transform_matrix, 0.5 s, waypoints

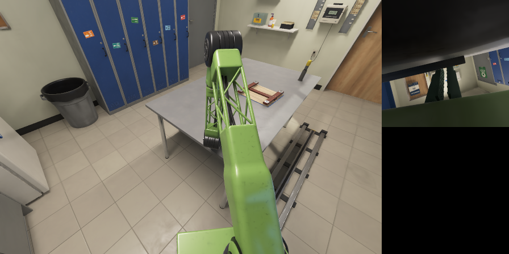R 784 -91 11, 78 -43 -44, 48 88 0, 9. Base. Head -5 42. Camera 23 187 748, 74 -7 -67, -9 -100 0
matrix: -0.387 0.484 0.785 0.784 0.216 0.875 -0.433 -0.091 -0.897 0.001 -0.443 0.011; gripper: 0.009
base: 0.000 0.000 0.000
head: -0.089 0.733

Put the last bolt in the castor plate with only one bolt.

matrix: -0.390 0.484 0.783 0.783 0.217 0.875 -0.432 -0.090 -0.895 0.001 -0.447 0.009
head: -0.086 0.734
